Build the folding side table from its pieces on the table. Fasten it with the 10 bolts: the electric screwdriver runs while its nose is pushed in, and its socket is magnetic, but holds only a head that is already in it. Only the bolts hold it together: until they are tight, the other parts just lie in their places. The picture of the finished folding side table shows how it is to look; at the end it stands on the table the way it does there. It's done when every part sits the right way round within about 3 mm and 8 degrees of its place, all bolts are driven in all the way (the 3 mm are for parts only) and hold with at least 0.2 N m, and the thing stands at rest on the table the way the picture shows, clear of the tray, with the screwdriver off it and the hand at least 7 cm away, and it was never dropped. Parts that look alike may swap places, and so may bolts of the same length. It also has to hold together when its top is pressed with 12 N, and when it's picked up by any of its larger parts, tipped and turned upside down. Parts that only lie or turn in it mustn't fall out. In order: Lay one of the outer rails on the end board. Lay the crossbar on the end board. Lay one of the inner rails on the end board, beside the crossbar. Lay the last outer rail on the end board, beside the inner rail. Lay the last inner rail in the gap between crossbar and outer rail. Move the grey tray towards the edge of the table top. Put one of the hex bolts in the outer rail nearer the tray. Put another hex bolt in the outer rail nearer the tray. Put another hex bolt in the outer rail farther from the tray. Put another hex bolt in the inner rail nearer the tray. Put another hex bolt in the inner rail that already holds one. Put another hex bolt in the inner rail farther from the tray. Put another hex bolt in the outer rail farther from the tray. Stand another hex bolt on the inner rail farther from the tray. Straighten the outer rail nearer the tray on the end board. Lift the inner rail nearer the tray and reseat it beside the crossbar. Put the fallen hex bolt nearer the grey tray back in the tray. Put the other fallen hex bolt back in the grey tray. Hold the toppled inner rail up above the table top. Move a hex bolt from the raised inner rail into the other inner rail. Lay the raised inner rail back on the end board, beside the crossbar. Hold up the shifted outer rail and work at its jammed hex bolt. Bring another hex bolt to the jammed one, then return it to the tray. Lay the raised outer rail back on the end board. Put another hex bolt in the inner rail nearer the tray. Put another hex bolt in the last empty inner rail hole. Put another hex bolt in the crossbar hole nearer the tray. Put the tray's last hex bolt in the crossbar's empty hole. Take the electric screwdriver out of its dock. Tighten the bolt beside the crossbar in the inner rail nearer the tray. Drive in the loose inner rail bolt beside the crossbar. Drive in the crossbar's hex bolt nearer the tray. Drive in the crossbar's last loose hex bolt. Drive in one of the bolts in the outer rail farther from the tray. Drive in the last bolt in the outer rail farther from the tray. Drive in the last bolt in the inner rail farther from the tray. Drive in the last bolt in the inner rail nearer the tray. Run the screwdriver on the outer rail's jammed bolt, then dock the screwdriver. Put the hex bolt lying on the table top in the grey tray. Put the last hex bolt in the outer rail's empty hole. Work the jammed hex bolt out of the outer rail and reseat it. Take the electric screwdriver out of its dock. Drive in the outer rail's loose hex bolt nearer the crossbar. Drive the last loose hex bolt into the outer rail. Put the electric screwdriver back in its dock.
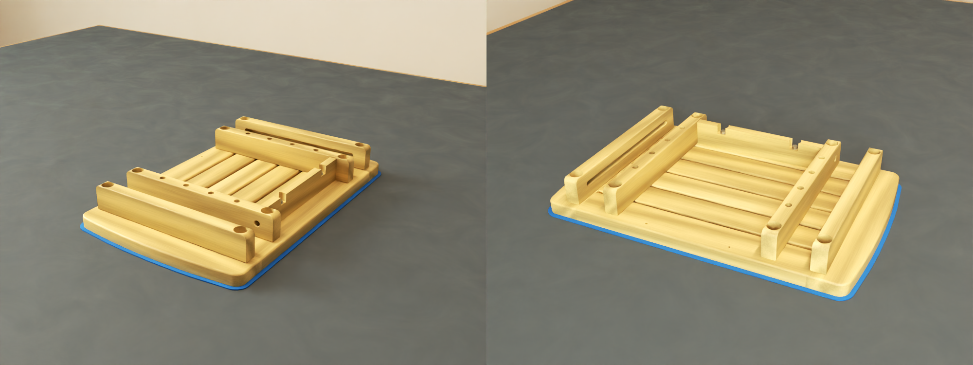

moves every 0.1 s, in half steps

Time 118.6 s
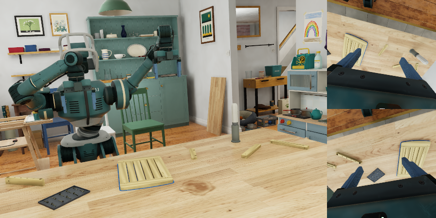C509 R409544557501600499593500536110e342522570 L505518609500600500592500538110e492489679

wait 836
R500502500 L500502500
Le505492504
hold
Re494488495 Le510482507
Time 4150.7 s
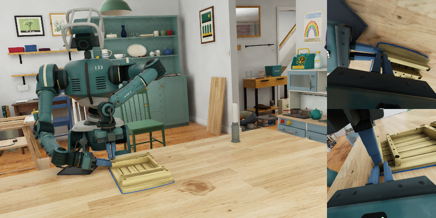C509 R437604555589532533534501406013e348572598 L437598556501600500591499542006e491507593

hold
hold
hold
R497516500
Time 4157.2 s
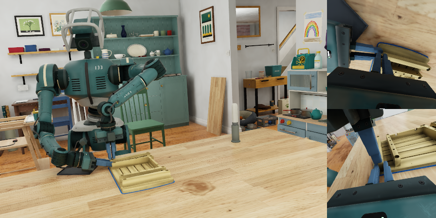C509 R437604555589532533535502406013e349572598 L437598556501600500591499542006e491507593

hold
L498494499
hold
hold
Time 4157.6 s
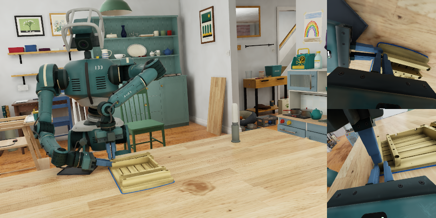C509 R437604555589532533534502406013e349572598 L437598556501600500591499542006e491507593

hold
hold
hold
hold
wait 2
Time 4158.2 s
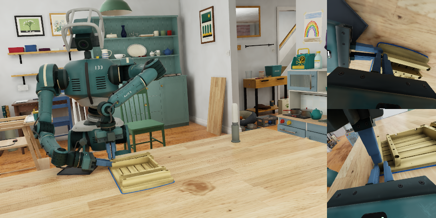C509 R437604555589532533535502406013e349572598 L437598556501600500591499542006e491507593

hold
hold
hold
hold
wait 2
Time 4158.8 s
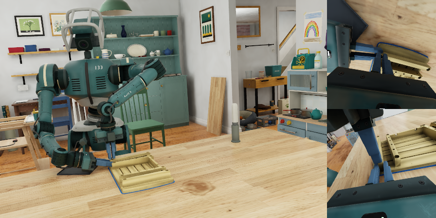C509 R437604555589532533535502406013e349572598 L437598556501600500591499542006e491507593

hold
hold
hold
hold
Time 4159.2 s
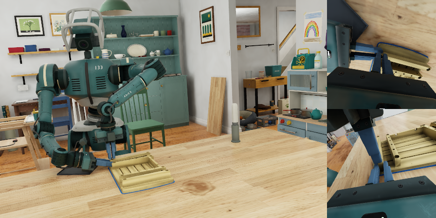C509 R437604555589532533535502406013e349572598 L437598556501600500591499542006e491507593

hold
hold
hold
hold
hold
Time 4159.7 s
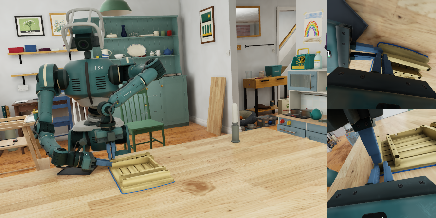C509 R437604555589532533535502406013e349572598 L437598556501600500591499542006e491507593

hold
hold
hold
hold
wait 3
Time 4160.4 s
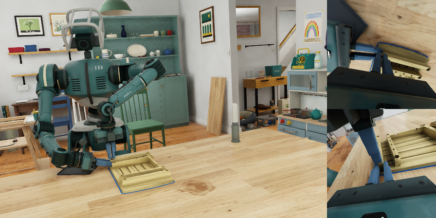C509 R437604555589532533535502406013e349572598 L437598556501600500591499542006e491507593

hold
L500494500
hold
hold
hold
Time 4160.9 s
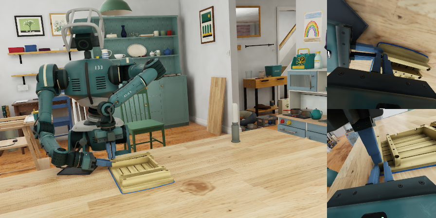C509 R437604555589532533535502406013e349572598 L437598556501600500591499542006e491507593

hold
hold
hold
hold
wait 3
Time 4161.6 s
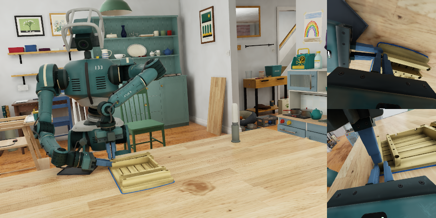C509 R437604555589532533534502406013e349572598 L437598556501600500591499542006e491507593

hold
hold
hold
hold
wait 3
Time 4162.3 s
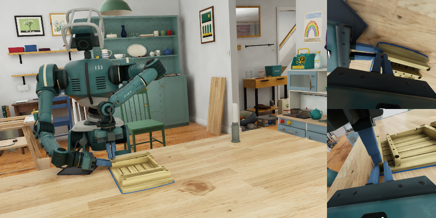C509 R437604555589532533535502406013e349572598 L437598556501600500591499542006e491507593

hold
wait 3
R496514502
hold
hold
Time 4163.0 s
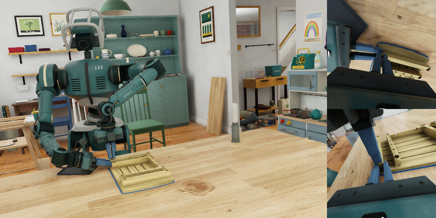C509 R437604555589532533534502406013e349572598 L437598556501600500591499542006e491507593

hold
hold
hold
hold
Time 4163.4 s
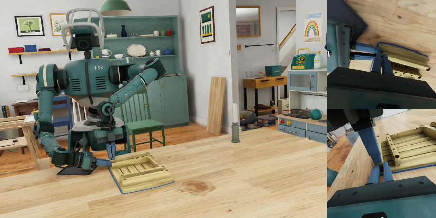C509 R437604555589532533534502406013e349572598 L437598556501600500591499542006e491507593

hold
hold
hold
hold
hold
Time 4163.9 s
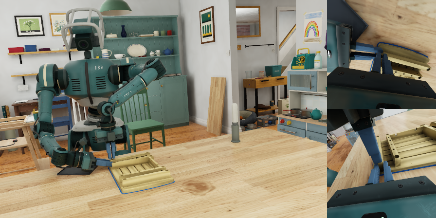C509 R437604555589532533534502406013e349572598 L437598556501600500591499542006e491507593

hold
hold
hold
hold
hold
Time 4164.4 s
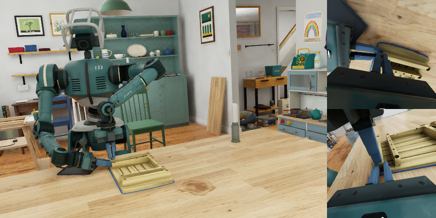C509 R437604555589532533534502406013e349572598 L437598556501600500591499542006e491507593

hold
hold
hold
hold
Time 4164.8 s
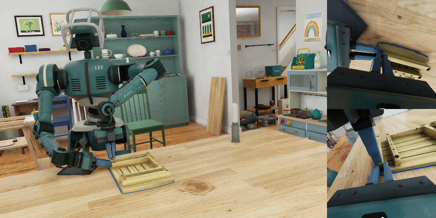C509 R437604555589532533534502406013e348572598 L437598556501600500591499542006e491507593

hold
hold
hold
hold
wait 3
